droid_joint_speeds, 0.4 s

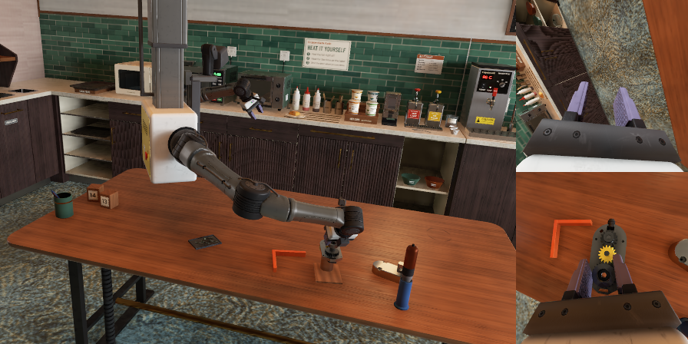R joints 59 75 -68 66 -51 83 -98, 479 -559 160, 9 67 -74, 99 -14 -1, 35. L joints 101 70 -81 114 72 -88 -33, 528 402 398, 56 15 -82, -79 -21 -58, 43. Torso joints 308. Base. Camera -276 -1739 867, 34 88 -33, 94 -34 6

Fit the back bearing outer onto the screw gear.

[0.15, -0.14, -0.16, -0.24, -0.03, 0.26, 0.13, 0.99, 0.00, 0.00, 0.00, 0.01, 0.00, 0.00, 0.01, 0.55, 0.002, 0.000, 0.000, 0.000]
